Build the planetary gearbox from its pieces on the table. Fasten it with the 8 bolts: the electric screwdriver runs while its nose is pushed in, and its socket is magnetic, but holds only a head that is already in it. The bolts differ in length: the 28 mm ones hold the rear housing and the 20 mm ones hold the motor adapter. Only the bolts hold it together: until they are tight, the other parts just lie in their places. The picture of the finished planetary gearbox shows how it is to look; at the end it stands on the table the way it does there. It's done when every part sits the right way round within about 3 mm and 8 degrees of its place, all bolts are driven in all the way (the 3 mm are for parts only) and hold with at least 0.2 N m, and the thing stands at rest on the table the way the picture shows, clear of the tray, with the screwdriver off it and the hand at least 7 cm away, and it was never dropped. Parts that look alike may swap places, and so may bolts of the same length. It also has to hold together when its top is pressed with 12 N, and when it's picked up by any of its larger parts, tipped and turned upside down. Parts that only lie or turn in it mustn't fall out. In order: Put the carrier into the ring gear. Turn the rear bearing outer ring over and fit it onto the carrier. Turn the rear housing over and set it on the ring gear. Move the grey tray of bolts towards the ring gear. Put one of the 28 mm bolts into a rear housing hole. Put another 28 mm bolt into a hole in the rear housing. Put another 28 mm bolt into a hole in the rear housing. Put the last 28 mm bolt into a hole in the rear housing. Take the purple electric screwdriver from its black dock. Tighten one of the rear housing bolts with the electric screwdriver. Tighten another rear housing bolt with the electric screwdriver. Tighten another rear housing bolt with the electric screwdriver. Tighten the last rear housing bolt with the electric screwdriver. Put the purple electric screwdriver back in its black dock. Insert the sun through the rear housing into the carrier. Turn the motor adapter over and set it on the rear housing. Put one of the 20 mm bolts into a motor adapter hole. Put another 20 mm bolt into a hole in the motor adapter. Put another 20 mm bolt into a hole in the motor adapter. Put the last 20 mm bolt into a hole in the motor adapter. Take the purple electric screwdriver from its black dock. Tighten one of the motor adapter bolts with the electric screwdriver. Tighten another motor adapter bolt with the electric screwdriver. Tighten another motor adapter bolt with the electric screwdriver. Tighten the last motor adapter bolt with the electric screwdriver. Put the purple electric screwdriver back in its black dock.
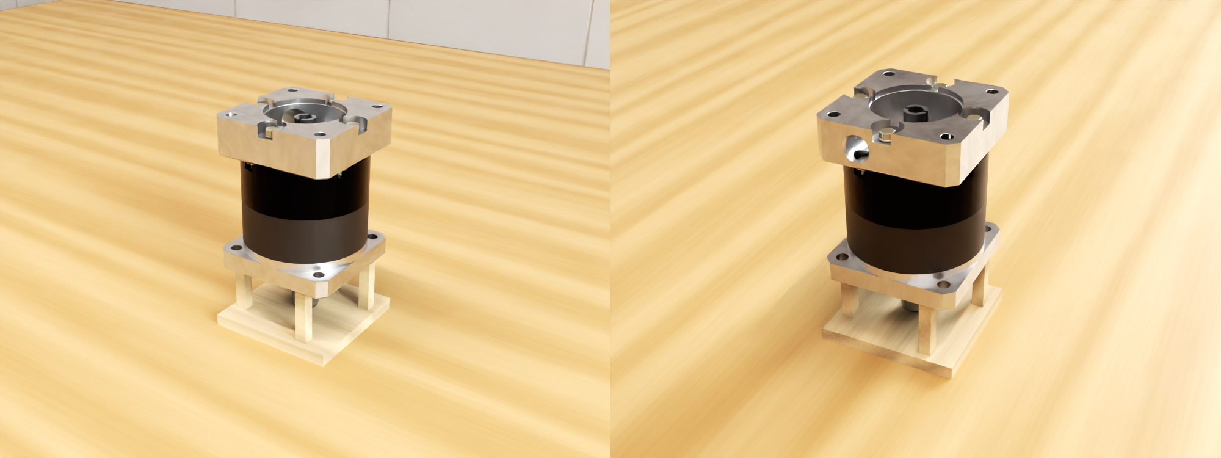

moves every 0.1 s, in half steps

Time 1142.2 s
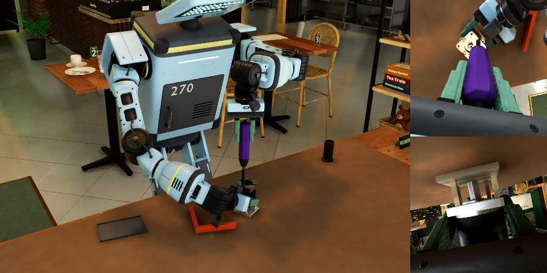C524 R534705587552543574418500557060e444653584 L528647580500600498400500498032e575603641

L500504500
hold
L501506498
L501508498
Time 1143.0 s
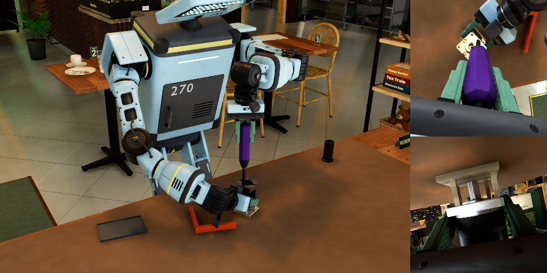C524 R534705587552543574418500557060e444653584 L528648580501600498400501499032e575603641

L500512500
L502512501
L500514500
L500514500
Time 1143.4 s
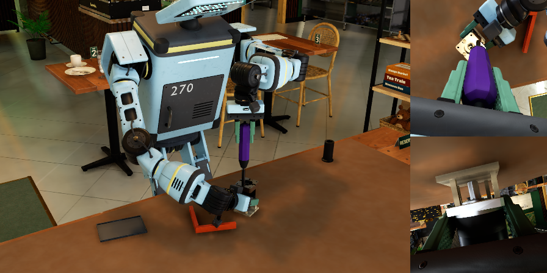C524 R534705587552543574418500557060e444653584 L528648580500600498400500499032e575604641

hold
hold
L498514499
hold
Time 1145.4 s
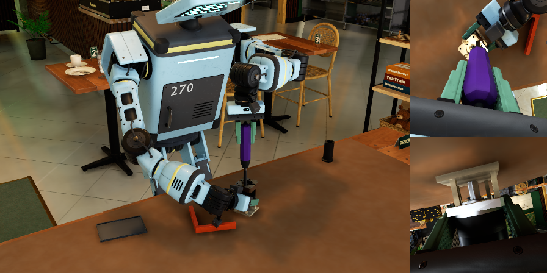C524 R534705587552543574418500557060e444653584 L529648579502600496400502498032e575603641

L496520502
L500518504
hold
L504518498
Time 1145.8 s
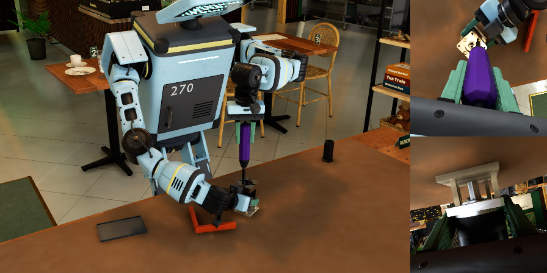C524 R534705587552543574418500557060e444653584 L529648580502600499400502498032e575604641

hold
hold
L497518505504500505500
hold
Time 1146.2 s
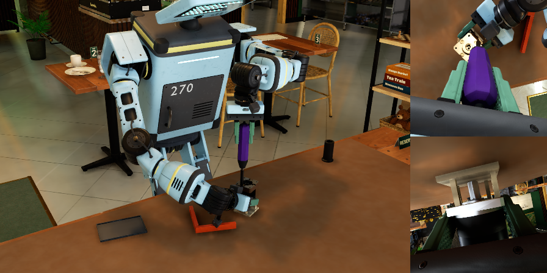C524 R534705587552543574418500557060e444653584 L528649580499600498400499499032e576604641

hold
hold
L498518496
hold
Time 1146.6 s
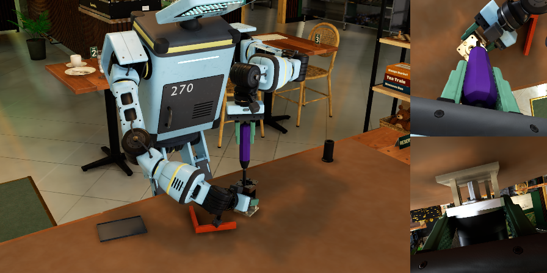C524 R534705587552543574418500557060e444653584 L528649579501600496400501498032e575604641

hold
hold
L504518500
hold
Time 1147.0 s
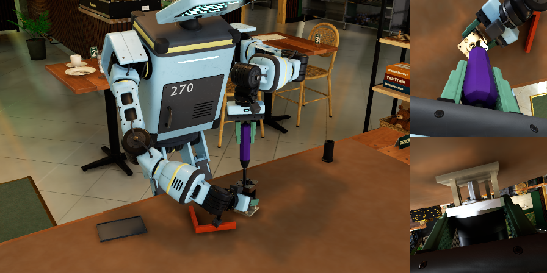C524 R534705587552543574418500557060e444653584 L529649580502600498400502498032e575604641

L497520498
hold
hold
hold
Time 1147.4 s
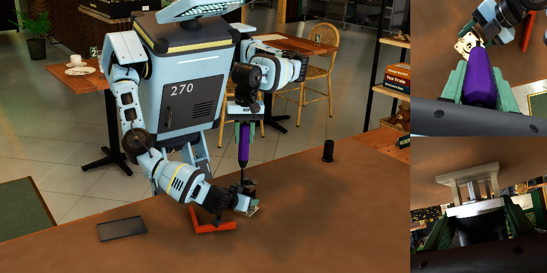C524 R534705587552543574418500557060e444653584 L528649580499600499400499498032e576604641

hold
hold
L496520500
hold
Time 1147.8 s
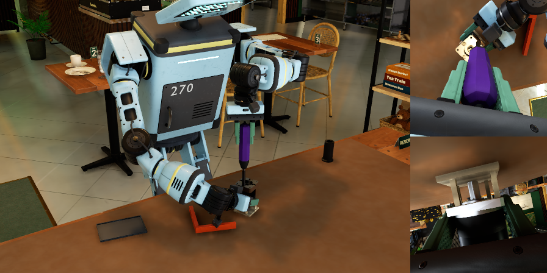C524 R534705587552543574418500557060e444653584 L528649579500600496400500499032e576604641

hold
hold
L500500496500500500500
L496498495496500502500
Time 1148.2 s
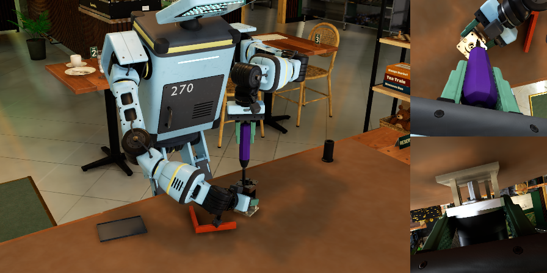C524 R534705587552543574418500557060e444653584 L528648580500600499400500498032e575604641

hold
L500506500
hold
hold
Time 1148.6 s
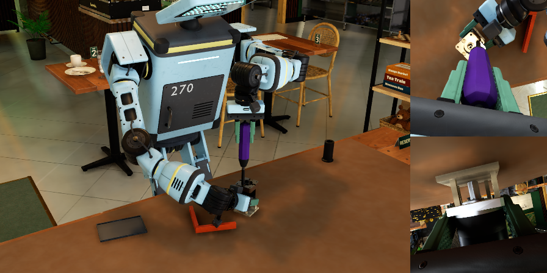C524 R534705587552543574418500557060e444653584 L528648580500600498400500498032e575604641

hold
hold
hold
hold
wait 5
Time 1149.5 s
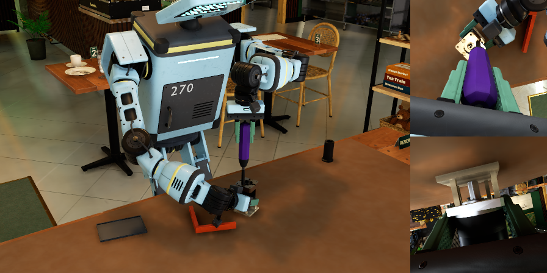C524 R534705587552543574418500557060e444653584 L528648580500600498400500498032e575604641

hold
hold
hold
hold
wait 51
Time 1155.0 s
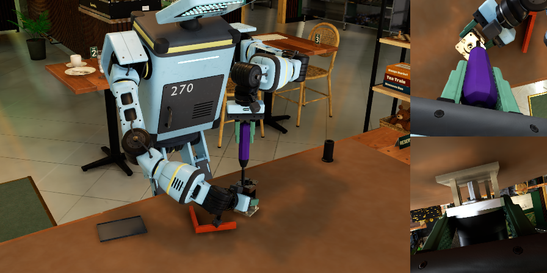C524 R534705587552543574418500557060e444653584 L528648580500600498400500498032e575604641

hold
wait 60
L501504498500500500500
hold
L501502498501500498500
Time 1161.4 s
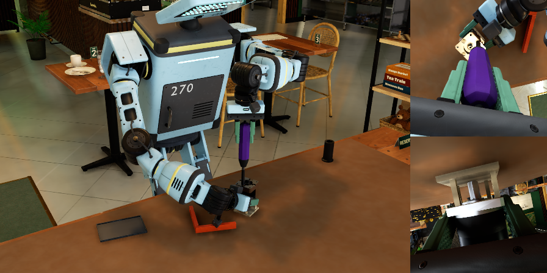C524 R534705587552543574418500557060e444653584 L528648580500600498400500498032e575604641

L503500499
L503498499
L503494499
L501490498
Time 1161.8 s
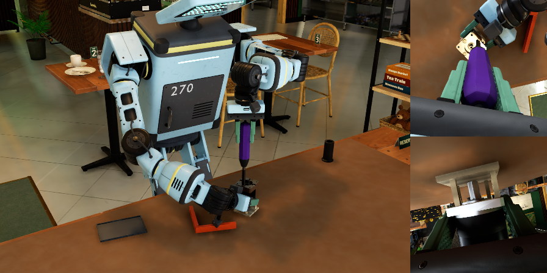C524 R534705587552543574418500557060e444653584 L529648579501600498400500498032e575604641

L499488497
L500490496
L500492493
L501494491
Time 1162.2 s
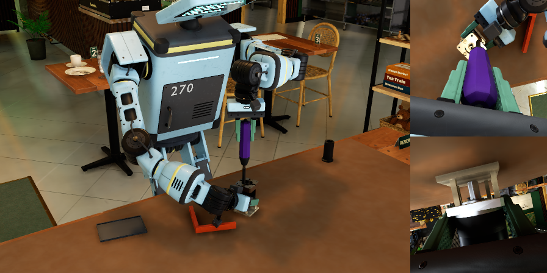C524 R534705587552543574418500557060e444653584 L529646579501600498400500498032e574603641

L501496494
L502498497
L501498498
hold
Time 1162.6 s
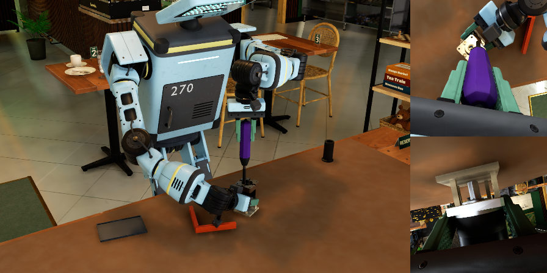C524 R534705587552543574418500557060e444653584 L529646578501600498400501498032e574603640

hold
hold
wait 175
L500500504499500502500
L499500506
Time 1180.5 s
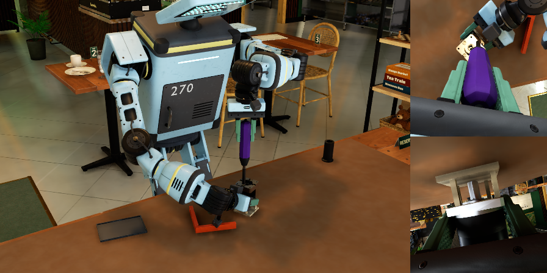C524 R534705587552543574418500557060e444653584 L529646578500600498400500498032e574603640

L500502507
L500502504498500499500
L500502504
L501502503
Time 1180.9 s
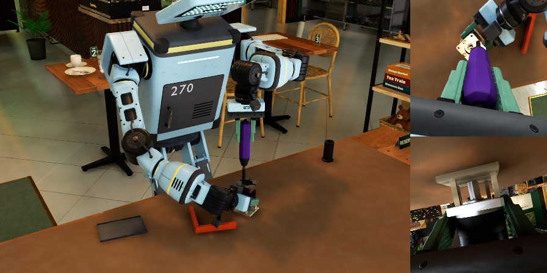C524 R534705587552543574418500557060e444653584 L529647579500600497400500498032e575603641

L501502503
L499502502
hold
hold
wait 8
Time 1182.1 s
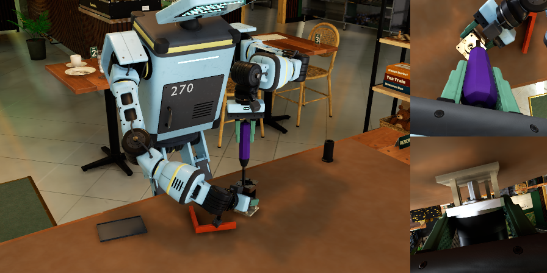C524 R534705587552543574418500557060e444653584 L529648580500600497400500498032e576604641

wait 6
L502500501
hold
L500502500
hold
